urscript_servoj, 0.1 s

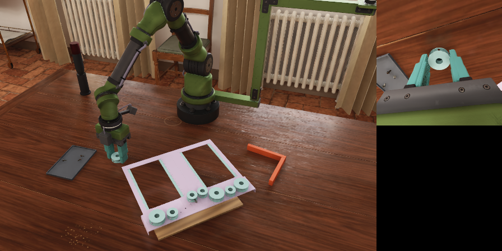R joints 7 31 -17 109 1 48 -39, 375 -145 795, 0 -1 -100, 9 100 -1, 40. Camera 1028 359 1478, -76 -30 -58, -35 93 -1
servoj([0.1191, 0.5452, -0.3034, 1.9071, 0.0148, 0.8419, -0.6765])
rq_move(147)

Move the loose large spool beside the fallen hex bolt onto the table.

servoj([0.1438, 0.5690, -0.2912, 1.9261, 0.0437, 0.7808, -0.6938])
rq_move(154)
